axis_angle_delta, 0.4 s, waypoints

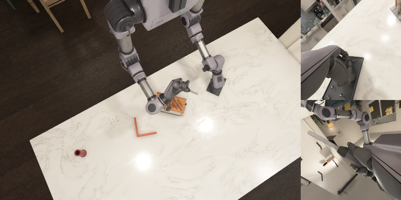R 371 -44 419, 54 69 49, -80 60 4, 0, tips 63 97 79, 21 36 79, 5 30 64, -10 29 62, -28 42 72. L 360 234 -1, 1 0 -100, -97 23 -1, 0, tips 16 -41 106, 21 -53 108, 5 -44 68, -11 -40 60, -27 -38 55. Base. Camera 572 -395 1358, -25 14 -96, 51 86 0

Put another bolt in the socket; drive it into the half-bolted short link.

right position: 0.0 0.0 0.0; rotation: -0.68 0.73 -0.02 0.2; thumb: 0.2 -0.2 0.2; index: 0.0 0.0 -0.4; middle: 0.0 0.1 -0.4; ring: 0.0 0.1 -0.3; little: 0.0 0.1 -0.1
left position: 0.0 -0.1 -0.1; thumb: 0.1 -0.1 0.0; index: 0.0 0.2 -0.1; middle: 0.0 0.0 0.0; ring: 0.0 -0.1 0.0; little: 0.0 0.0 -0.1
